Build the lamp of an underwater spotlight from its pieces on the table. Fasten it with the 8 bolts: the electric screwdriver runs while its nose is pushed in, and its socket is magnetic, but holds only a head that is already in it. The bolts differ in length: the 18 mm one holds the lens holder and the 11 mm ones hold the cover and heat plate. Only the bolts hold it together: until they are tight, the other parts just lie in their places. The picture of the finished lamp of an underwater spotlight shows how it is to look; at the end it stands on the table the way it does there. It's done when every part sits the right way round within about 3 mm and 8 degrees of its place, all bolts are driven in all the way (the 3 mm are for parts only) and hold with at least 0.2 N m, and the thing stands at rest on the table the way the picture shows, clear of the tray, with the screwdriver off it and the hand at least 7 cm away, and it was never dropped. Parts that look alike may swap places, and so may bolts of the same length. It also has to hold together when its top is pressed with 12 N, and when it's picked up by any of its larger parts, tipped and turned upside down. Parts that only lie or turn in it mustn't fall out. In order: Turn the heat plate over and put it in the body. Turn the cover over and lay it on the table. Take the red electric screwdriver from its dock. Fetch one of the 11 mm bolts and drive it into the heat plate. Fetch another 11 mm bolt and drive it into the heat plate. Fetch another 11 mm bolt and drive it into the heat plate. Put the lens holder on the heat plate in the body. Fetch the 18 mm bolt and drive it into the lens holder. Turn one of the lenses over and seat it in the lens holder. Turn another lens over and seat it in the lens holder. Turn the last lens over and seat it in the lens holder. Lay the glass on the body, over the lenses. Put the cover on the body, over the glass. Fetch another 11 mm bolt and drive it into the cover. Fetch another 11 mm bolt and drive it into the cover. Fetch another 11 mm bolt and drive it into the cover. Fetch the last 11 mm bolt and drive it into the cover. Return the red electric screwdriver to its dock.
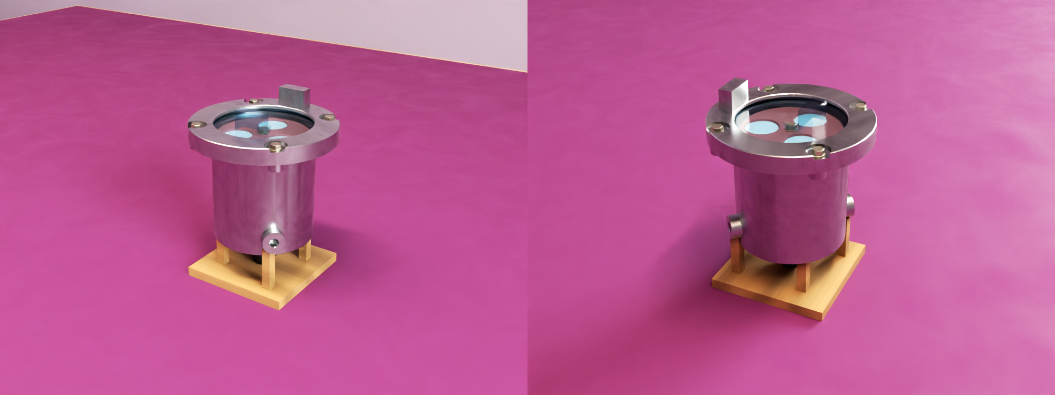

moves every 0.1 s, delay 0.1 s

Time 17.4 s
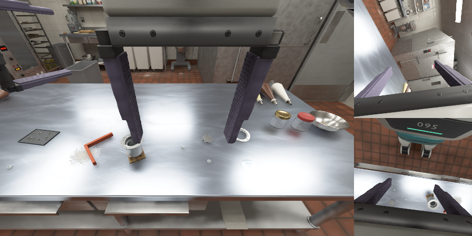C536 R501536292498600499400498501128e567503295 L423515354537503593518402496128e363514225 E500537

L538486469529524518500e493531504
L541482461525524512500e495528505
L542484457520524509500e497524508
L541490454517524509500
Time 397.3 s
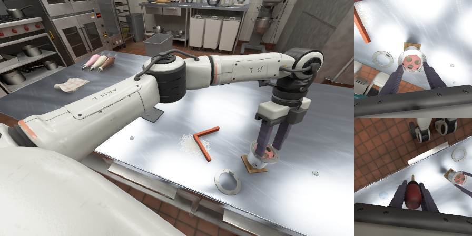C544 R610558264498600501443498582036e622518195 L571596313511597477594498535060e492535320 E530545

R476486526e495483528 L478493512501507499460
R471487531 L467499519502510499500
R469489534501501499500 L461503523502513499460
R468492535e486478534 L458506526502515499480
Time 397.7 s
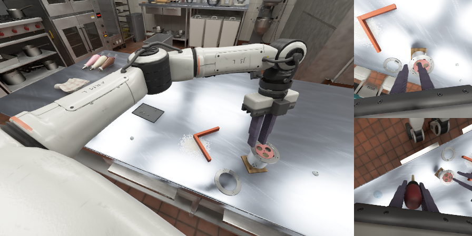C544 R599553276498600500444499583036e620512207 L560594319510597479597495522020e483534326 E530545

R468492534500501500500 L457507527502515500500
R468492534e482483535 L456507526502514500500
R469495535501501500500 L455507526502514500500
R469498535 L456505526502514500500
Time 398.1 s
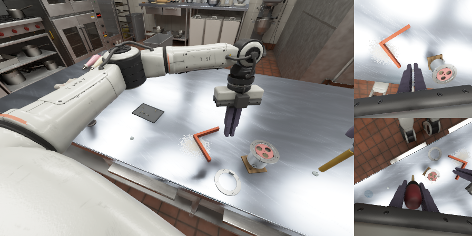C544 R585551291499600500446499584036e613504223 L541597331507598481600493500007e467536334 E530545

R468502534501501500500 L458504526502514500500
R468504533 L458505526502515500500
R469505533e475497531 L457506526502515500500
R470508533501501501500 L457506526502514500500
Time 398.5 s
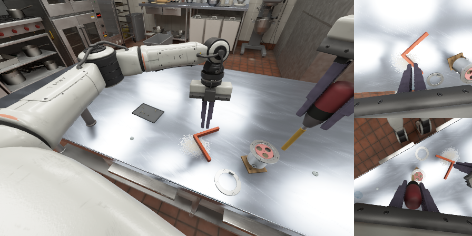C544 R571552307499600500447499585036e603502240 L522600343503598483597493477007e451537337 E530545

R471511533 L456505527502514501500
R473514531 L456506527501514501500
R476515527 L456507526501514500500
R482512520 L456507526502514500500
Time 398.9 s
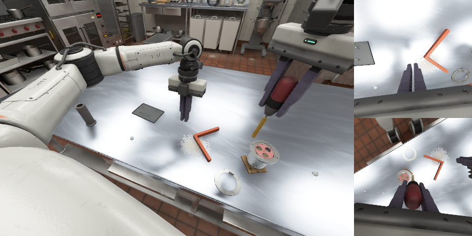C544 R558558321498600500447499585036e591503253 L503602355500599485590494457007e437537337 E530545

R488508513 L456506526501514501500
R494504506501501500500 L457506525501514501500
L457507525501513501500
R500499499500500500500 L457508525501513501500
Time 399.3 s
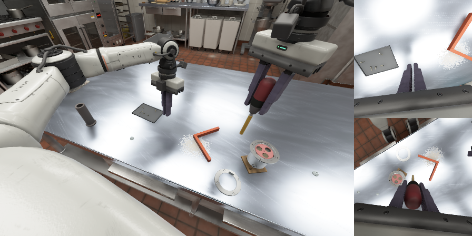C544 R554561326498600501448498586036e585506259 L483605367496599487578495438007e425538336 E530545

L456509526501512501500
L456511525501512501500
L457513523501511501500
L460514522501510501500
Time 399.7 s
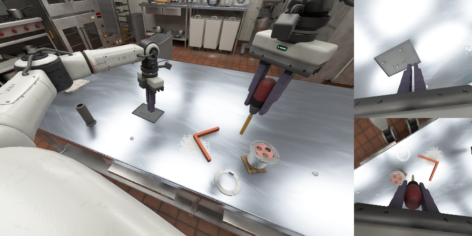C544 R554561326498600501448498585036e585506259 L464610378493599489566496425007e417539333 E530545

L463514520501510501500
L470514517501508500500
L479513513500505500500
L489511508
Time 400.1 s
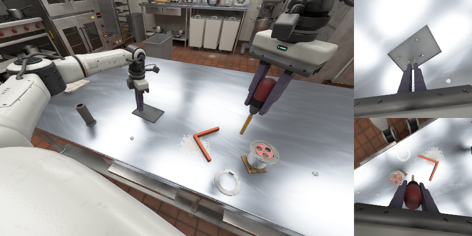C544 R554561326498600501448498585036e585506259 L449616387491599491555497417007e413541331 E530545

L497509503501501501500
L501505500
hold
L500500500500500500500
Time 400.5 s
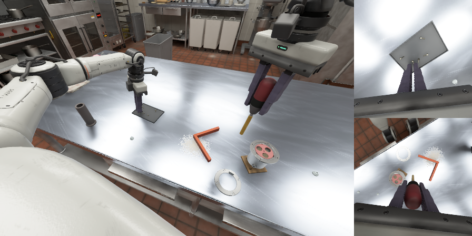C544 R554561326498600501448498585036e585506259 L448620388490599491554498416007e413543331 E530545

R500499500
hold
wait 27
L500502499500499500500
L500505498
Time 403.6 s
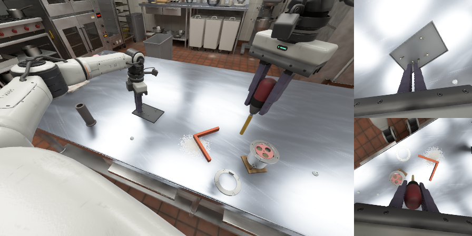C544 R554561326498600501448498585036e585506259 L448620388490599491554498416007e413543331 E530545

L500506498499499500500
L500505499
L500504499
L500503499
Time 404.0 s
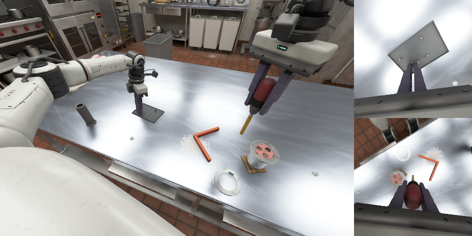C544 R554561326498600501448498585036e585506259 L448622388490599490555497417007e414543332 E530545

hold
L500501500
L500501500500500500493
hold
hold
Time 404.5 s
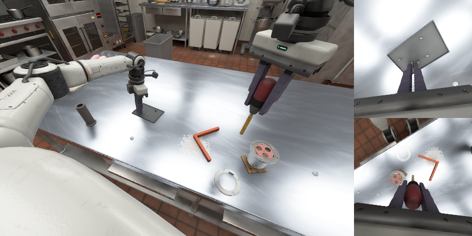C544 R554561326498600501448498585036e585506259 L448622387490599490555497417006e414544332 E530545

hold
hold
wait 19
L499498500
L499492500e498493500
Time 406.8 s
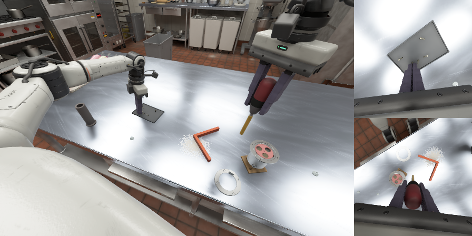C544 R554561326498600501448498585036e585506259 L448622387490599490555497417002e413544332 E530545

Re498497500 L506486497499502497500
L517484490496506491500
L528486483494509486500
L538491477492512481500
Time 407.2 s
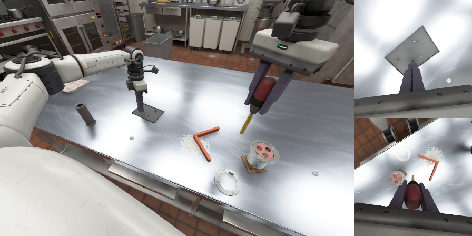C544 R554561326498600501448498585036e585505259 L453617385498599487549490414002e412540331 E530545

L545491474492515478500
L547491473493515476500
L548492472494515474500
L548493471495514474500
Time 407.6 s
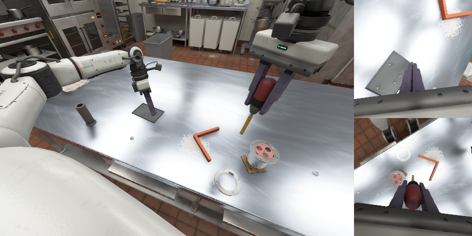C544 R554561326498600501448498585036e585505259 L473613373526593474522468408002e410543330 E530545

L549494470496513474500
L549494471497513474500
L549494473499512475500
L548494473500510475500
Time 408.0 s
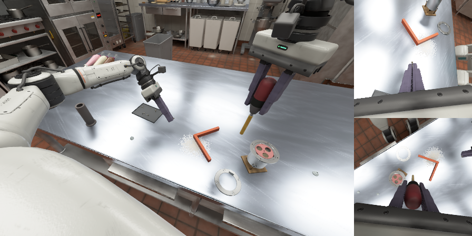C544 R554561326498600501448498585036e585505259 L495610360553575461488461409002e409549329 E530545

L547494473501509476500
L548495472502508477500
L547496472502507478500
L545496473502506479500
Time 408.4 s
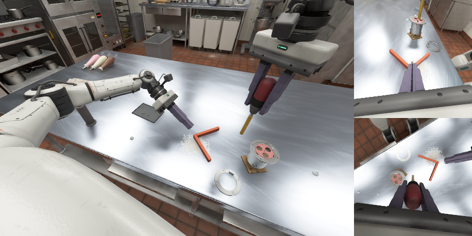C544 R554561326498600501448498585036e585505259 L516608347570554453463472412002e412557328 E530545

L543497474503505480500
L543499474504504482500e517521497
L542499476503503484500
L537500478503502487500
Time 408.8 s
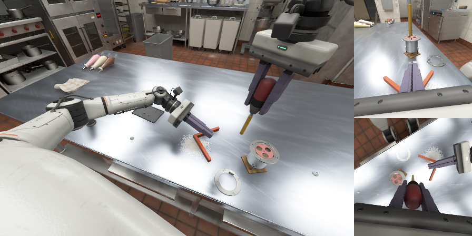C544 R554561326498600501448498585036e585505259 L536607335579534449450489414002e419568327 E530545

L531502482503501491500
L525503486502500494500
L519503490501500497500
L514503493500500499500
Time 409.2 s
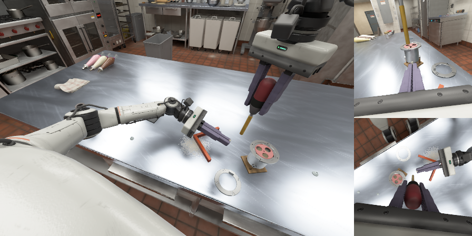C544 R554561326498600501448498585036e585505259 L549607328582526449447498415002e427575325 E530545

L510503495
L507502496
L504501497
L502500499
